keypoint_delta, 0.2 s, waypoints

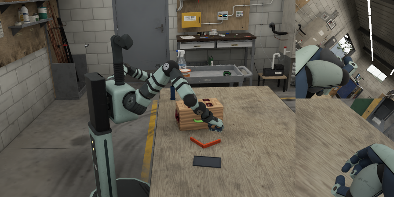R 338 750 1469, 2 96 29, 100 0 -7, 2, tips 15 29 90, 15 51 92, 5 37 62, -8 34 56. L 218 580 2368, 86 -30 -42, -37 22 -91, 0, tips 33 -54 86, 17 -30 63, 4 -28 60, -8 -27 55. Base. Camera 892, -2 34 94, 100 5 0

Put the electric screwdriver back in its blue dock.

R500500500504500499495500500t500500500m500500500r500500500 L500507500499502500499502500t496490494i501494479m501490485r500490487 B500500500
